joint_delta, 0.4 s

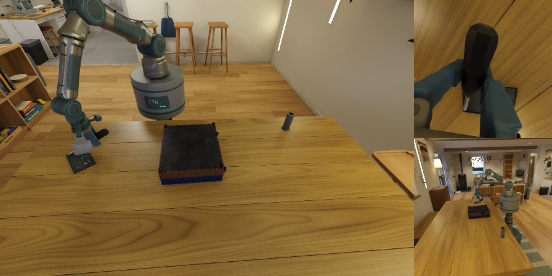R joints 28 53 95 -4 43 43, 499 -260 806, -19 5 -98, 91 39 -16, 31. Torso joints 208. Base. Camera 1224 226 1467, -74 7 -67, 7 100 2

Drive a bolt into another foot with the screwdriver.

R451566397369672564469 B500500500
